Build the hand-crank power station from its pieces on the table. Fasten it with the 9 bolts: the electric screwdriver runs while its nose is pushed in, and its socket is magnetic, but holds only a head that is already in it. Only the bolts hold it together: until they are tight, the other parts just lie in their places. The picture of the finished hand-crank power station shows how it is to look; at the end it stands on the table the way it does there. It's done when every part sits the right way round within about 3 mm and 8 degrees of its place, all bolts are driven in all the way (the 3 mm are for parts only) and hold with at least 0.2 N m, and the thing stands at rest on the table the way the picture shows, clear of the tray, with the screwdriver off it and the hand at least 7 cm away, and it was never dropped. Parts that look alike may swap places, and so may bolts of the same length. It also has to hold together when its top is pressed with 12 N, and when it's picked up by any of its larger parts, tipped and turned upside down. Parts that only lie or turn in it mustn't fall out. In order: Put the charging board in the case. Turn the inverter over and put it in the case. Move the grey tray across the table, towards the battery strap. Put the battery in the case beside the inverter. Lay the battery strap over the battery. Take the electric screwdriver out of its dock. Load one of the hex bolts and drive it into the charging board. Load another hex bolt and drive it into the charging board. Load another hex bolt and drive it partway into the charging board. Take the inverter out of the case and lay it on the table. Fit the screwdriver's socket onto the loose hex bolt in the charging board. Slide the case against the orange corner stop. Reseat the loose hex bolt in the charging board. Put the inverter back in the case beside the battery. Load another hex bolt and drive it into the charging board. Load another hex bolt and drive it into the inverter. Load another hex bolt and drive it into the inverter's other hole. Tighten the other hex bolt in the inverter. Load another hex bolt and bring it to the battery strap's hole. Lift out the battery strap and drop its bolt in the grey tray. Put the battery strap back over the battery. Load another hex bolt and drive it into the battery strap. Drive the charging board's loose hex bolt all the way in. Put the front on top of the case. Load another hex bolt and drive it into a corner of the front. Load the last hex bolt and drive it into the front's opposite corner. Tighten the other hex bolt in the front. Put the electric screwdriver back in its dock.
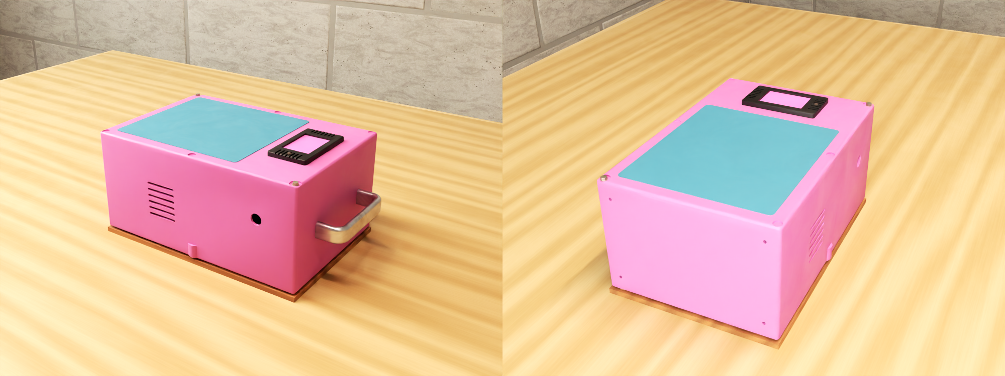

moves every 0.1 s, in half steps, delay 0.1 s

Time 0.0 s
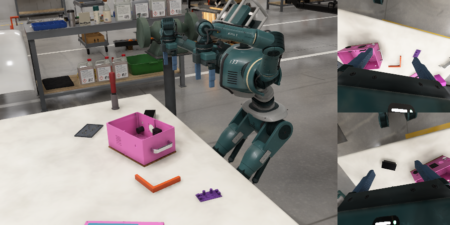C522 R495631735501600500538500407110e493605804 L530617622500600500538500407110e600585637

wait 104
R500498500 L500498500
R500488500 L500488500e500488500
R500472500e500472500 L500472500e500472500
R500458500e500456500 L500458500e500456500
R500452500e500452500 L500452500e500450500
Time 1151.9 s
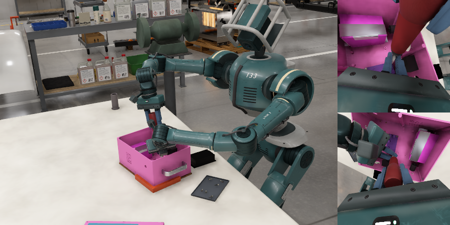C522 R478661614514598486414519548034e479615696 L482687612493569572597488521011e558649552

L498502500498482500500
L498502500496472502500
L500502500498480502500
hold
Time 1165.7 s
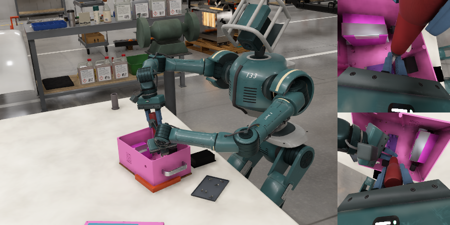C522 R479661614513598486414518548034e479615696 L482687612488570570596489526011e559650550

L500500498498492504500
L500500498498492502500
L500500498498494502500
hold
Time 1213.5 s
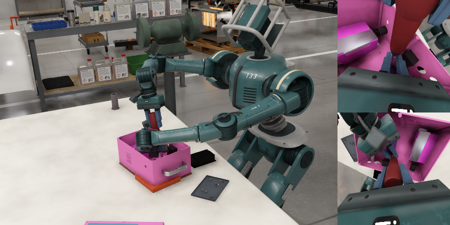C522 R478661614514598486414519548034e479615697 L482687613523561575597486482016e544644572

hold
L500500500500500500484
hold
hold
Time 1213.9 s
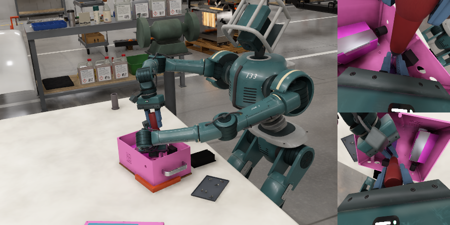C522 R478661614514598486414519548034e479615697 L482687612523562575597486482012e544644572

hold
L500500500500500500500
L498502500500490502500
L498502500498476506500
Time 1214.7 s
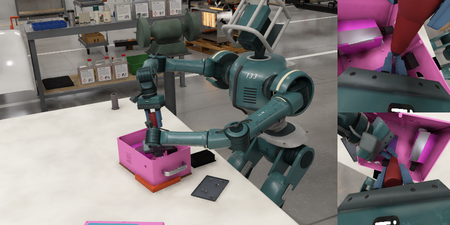C522 R478661614513598486414518548034e479615696 L482687613504565576599487506011e552647558

L498502498498468508500
L498500498500472510500
L500500498502482508500
L500500500502492504515
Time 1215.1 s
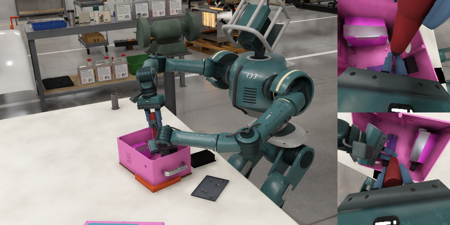C522 R478661614513598486414519548034e479615697 L481687613484566574596492528011e560649549

L500500500500500502505
hold
hold
hold
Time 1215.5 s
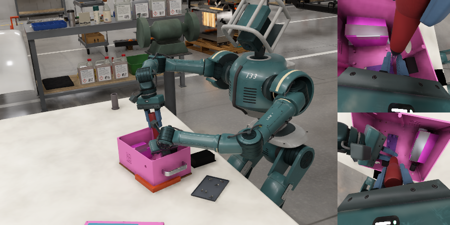C522 R478661614514598486414519548034e479616697 L482687612483566573595492529016e562649547

L500500500500508498500
L502502500500520496500
L502500500500530494500
L502500500502532494500
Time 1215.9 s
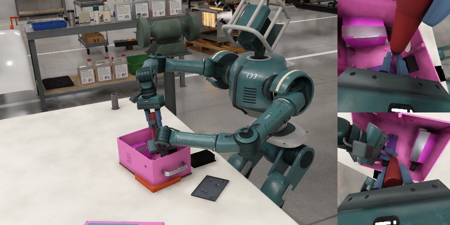C522 R478661614514598486414519548034e479615697 L482687612491566575598490520016e560649550

L502498500504534496500
L502500500506534496500
L500500500506534496500
L502500500504532496500
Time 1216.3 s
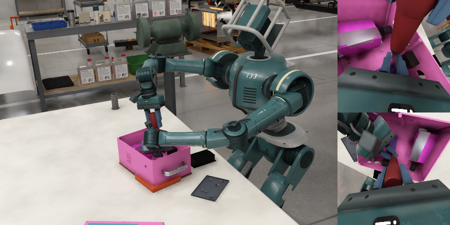C522 R478661614514598486414519548034e479615697 L482687612512563577599487495016e551647560

L502498502502522496500
hold
hold
L500502498
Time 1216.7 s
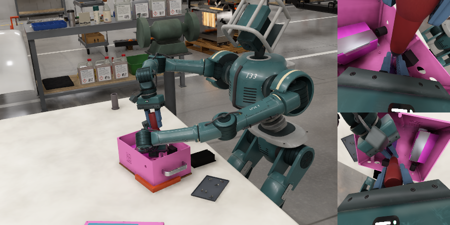C522 R478661614514598486414519548034e479615697 L482687613524561576597485482016e544644573

hold
L500502500500500500484
hold
L500500500
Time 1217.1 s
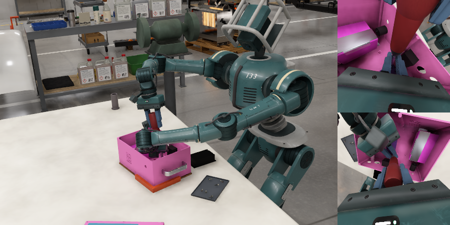C522 R478661614514598486414519548034e479615697 L482687612523561576597485482012e544644572

hold
hold
L498500500498490504500
L498502500496476506500
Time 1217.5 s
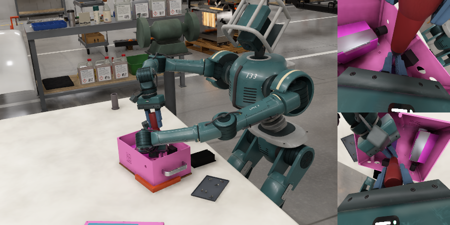C522 R478661614513598486414519548034e479615697 L482687612523561575597484483011e544644573

L498502500496468508500
L498502500496466508500
L498502500496466506500
L498500500496468506500e540504445
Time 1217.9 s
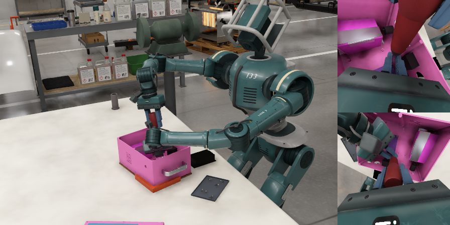C522 R478661614513598486414518548034e479615696 L482687613503565576599487507011e552647558

L498500500498470508500
L498500500500472510500
L500500500502482508500
L500498500502492504514
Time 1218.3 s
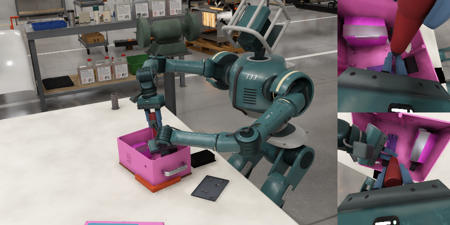C522 R478661614513598486414519548034e479616696 L481687613484566573596491528011e560648548

L500500500500498504505
L500500498500500504500
hold
hold
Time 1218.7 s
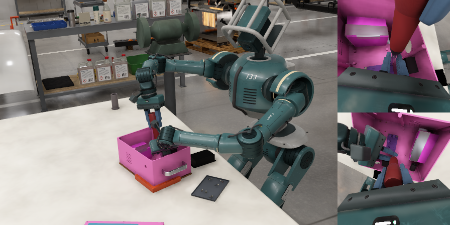C522 R478661614514598486414519548034e479616697 L482687612482566573595493530016e562649547

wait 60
R500498500
R500496500
hold
hold
hold
hold
hold
R500496502
hold
hold
hold
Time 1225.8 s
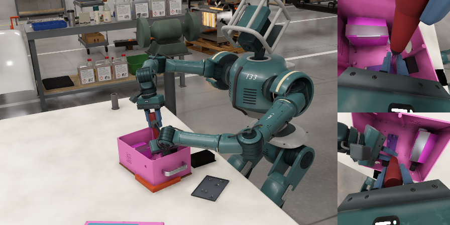C522 R478661614514598486414519548034e479616697 L482687612482566573595493529016e562649547

hold
hold
hold
R500494500
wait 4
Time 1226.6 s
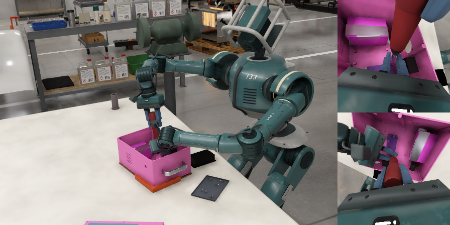C522 R478660614514598486414519548034e479616696 L482687612482566573595493529016e562649547

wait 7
R500496502
hold
hold
R500496500
hold
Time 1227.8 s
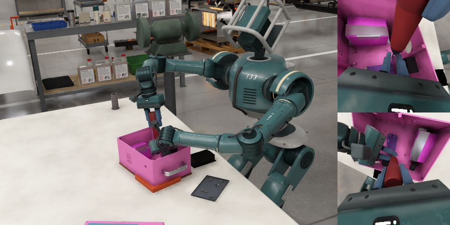C522 R478660614514598486414519548034e479616696 L482687612482566573595493529016e562649547

hold
hold
hold
hold
hold
hold
hold
hold
hold
R500496500
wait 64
R500502500e500494500
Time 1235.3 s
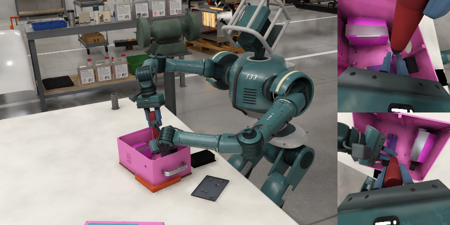C522 R478660614514598486414519548034e479615696 L482687612482566573595493529016e562649547

hold
hold
hold
hold
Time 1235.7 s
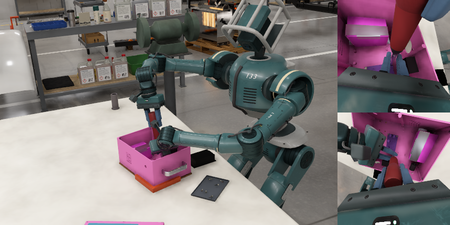C522 R478660614514598486414519548034e479615696 L482687612482566573595493529016e562648547

hold
hold
hold
hold
hold
hold
R502500500
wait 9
R500500500
R500502500
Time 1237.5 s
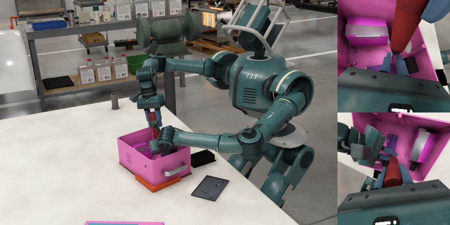C522 R478661614514598486414519548034e479615697 L482687612482566573595493529016e562648547

hold
hold
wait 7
R502500500
hold
